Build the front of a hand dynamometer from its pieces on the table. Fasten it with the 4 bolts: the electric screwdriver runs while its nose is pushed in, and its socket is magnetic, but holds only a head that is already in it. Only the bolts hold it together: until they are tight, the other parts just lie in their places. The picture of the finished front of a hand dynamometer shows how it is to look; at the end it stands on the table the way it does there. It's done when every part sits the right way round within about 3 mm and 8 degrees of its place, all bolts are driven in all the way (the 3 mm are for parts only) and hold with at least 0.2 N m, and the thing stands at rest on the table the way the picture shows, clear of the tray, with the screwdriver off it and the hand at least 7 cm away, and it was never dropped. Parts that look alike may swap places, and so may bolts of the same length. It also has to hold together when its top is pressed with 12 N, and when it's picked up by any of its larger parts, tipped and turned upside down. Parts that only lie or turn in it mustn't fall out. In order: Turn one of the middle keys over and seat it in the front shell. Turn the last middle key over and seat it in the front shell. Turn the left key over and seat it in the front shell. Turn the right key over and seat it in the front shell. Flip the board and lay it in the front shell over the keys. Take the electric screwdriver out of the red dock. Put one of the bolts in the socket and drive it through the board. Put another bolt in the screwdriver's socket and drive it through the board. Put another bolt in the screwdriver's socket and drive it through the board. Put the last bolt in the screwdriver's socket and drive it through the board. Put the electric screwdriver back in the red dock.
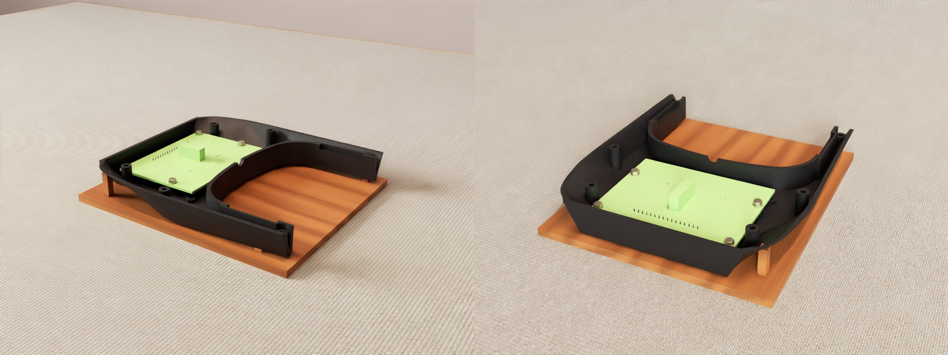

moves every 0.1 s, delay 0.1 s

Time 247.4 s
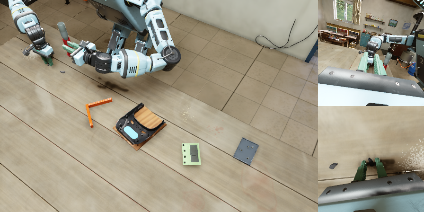C554 R342765521500600501411500546023e303700586 L393698482415499553553501585018e510718480

hold
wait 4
R500500500500500500497
hold
R500500500500500500497
hold
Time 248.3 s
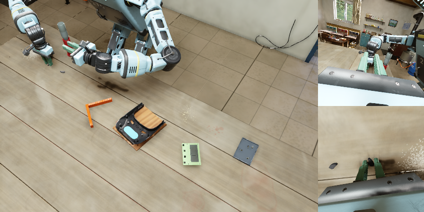C554 R342765521500600501411500547017e303700586 L393698482415499553553501585018e510718480

R500500500500500500497
hold
R500500500500500500497
hold
hold
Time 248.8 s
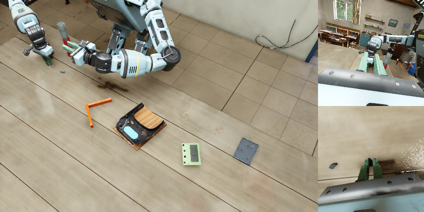C554 R342765521500600501411500547012e303700586 L393698482415499553553501585018e510718480

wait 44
R500498500 L497500501500501501500
R500495500 L493499503499502503504
R500490500 L487498506498503506500
R500486500499500499500 L482498508497504509503
R500480499496499498500 L478498511497506511500
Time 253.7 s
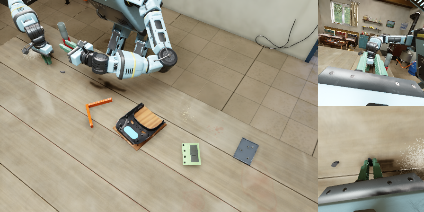C554 R342762521501600501411500547012e303699586 L389697484417495556556507583025e506720480

R501475498494498497500 L474497513497507513508
R501472498491498496500e491487515 L472497515497506514500
R501470497488498494500 L472497515497506514504
R500469497486497493500 L472498515497506515500
R500468496485497493500 L471498514497505515500
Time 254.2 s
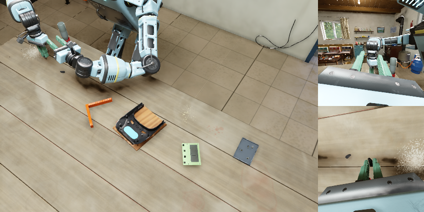C554 R343748520509598485411514542012e299694593 L375696491428479566561526575037e486731481

R501469495485497493500 L471500514497505515500e453515518
R502469495485497493500 L472499514498505515500
R501469495485497493500 L474502514499505515500
R500469495485497494500 L475505513499504516500
R500468495484497494500 L476508511499503516500
